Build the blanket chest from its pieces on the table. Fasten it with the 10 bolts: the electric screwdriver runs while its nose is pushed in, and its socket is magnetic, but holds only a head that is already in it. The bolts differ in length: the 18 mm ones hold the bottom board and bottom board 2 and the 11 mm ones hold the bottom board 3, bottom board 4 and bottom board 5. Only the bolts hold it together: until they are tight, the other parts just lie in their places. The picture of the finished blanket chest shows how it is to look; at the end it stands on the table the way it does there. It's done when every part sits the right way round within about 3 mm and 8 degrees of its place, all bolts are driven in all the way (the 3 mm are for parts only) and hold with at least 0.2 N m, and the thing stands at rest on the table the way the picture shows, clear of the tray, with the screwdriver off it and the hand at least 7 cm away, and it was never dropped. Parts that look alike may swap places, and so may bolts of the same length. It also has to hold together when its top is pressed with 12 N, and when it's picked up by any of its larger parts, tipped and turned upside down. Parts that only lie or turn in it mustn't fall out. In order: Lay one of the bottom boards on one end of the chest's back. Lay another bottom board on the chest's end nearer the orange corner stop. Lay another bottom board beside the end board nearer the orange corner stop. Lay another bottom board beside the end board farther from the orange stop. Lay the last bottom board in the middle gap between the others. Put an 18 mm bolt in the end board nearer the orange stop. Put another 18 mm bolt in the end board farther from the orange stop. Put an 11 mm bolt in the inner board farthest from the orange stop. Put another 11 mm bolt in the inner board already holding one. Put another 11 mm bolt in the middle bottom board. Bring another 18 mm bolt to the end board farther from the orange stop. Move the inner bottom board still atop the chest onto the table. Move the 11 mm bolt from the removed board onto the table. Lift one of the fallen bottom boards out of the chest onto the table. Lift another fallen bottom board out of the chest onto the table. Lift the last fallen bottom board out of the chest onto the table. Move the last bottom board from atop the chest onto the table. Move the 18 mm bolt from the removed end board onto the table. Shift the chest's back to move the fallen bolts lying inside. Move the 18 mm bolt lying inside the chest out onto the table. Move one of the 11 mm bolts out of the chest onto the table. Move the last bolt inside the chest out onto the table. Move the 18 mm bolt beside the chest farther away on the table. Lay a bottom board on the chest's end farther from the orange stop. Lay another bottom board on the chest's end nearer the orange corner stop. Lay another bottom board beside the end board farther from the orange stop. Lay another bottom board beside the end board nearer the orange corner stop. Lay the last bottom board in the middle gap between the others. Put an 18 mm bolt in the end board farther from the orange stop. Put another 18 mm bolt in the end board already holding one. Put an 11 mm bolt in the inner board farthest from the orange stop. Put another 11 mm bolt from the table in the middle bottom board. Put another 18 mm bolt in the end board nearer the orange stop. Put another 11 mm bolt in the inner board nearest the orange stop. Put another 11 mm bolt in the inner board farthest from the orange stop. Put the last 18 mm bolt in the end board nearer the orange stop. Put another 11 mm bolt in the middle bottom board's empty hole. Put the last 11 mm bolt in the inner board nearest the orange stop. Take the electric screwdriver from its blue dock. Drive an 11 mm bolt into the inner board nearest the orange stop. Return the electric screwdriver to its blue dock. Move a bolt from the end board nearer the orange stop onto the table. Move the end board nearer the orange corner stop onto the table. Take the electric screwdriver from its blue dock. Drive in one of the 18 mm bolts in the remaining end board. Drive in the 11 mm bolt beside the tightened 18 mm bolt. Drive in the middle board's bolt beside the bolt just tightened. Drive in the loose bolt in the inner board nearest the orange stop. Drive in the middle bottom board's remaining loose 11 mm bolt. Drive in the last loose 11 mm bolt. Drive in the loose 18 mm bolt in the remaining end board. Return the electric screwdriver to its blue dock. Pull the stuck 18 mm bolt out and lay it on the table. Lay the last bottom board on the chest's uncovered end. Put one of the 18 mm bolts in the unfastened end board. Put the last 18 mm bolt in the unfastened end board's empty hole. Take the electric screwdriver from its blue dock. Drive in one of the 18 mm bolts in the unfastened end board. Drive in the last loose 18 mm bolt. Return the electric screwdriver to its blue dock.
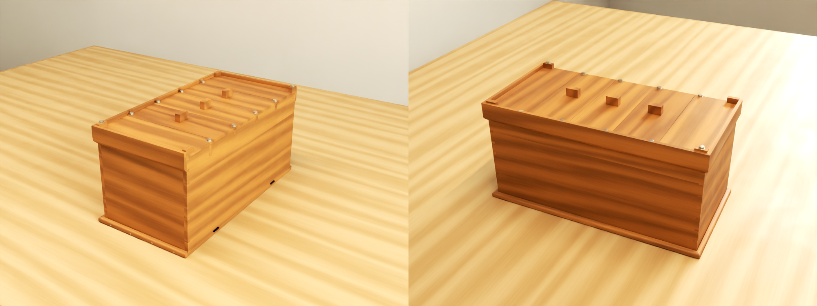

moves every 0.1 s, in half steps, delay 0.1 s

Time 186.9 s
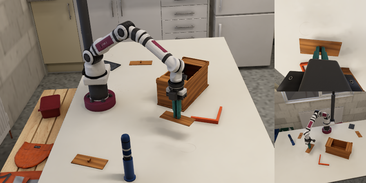C529 R529718575501600499418501557007

R513436589
R507440594
R509448596
R515454597502498500500
R515460599
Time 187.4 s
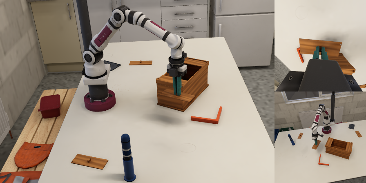C529 R533701601501600499417501556007

R511464600
R514470601
R518476605
R516486609
R512496610
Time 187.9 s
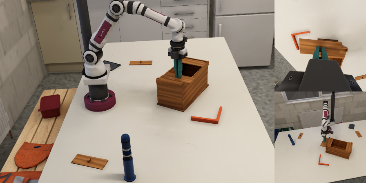C529 R536694625500600499417501556007

R510510608502498500500
R510520602
R509530586
R508534568
R504530544
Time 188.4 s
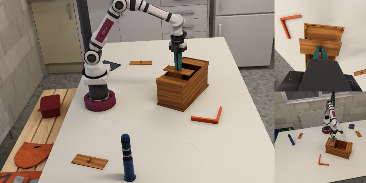C529 R539699651500600499417501555007

R501524524
hold
R500504504
hold
R500500500
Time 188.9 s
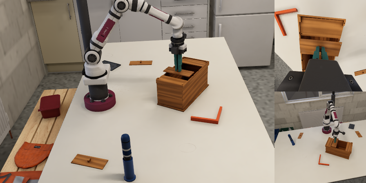C529 R539703655500600500417500555007

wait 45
R500504500
R500508498
R498512496
R498514496
R498516496
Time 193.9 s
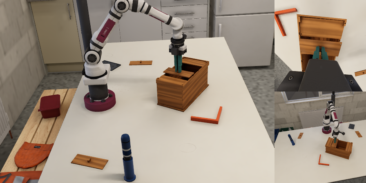C529 R539704654500600500417500555007

R498516494
R498512494
R498506494
R498502494
R498500494
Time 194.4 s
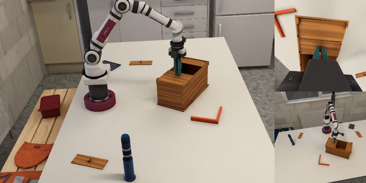C529 R538707653500600500417500555007

R500500496500500500500
hold
hold
R500500498
hold
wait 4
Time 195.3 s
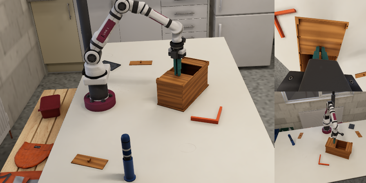C529 R538707652500600501416500555007

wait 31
R500500498498500500509
hold
R500500498500500500514
R502500498500500500505
hold
hold
